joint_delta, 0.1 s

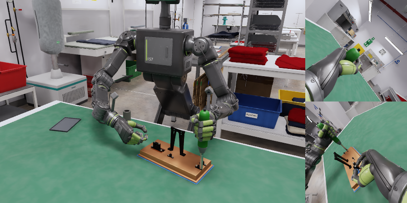R joints 54 4 -62 50 113 -51 8, 502 158 87, -60 73 -34, 80 56 -20, 5, tips 18 33 106, 18 62 108, 6 43 74, -10 40 66, -21 39 59. L joints 8 33 -2 98 -26 -14 143, 603 358 215, 85 -52 5, -51 -85 -13, 0, tips 35 -63 103, 20 -36 70, 6 -35 69, -9 -31 65, -22 -30 63. Torso joints 390. Base. Camera 1270 567 562, -83 -42 -36, -46 89 1

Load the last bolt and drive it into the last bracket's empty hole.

R500499500499500500499499t500500500i500500500m500500500r500500500l500500500 L499487508492492515500500t499498498i500492486m499488490r499487489l501490485 B500500500
